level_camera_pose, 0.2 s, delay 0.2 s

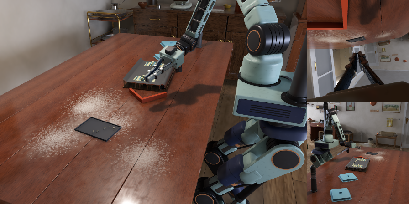R -17 424 965, -65 34 -68, 75 12 -65, 6. Base. Camera 554, 0 49 87, 100 0 0
R496606491435534432575512435006 B500500500

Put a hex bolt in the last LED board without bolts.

R499609514412529463539502408000
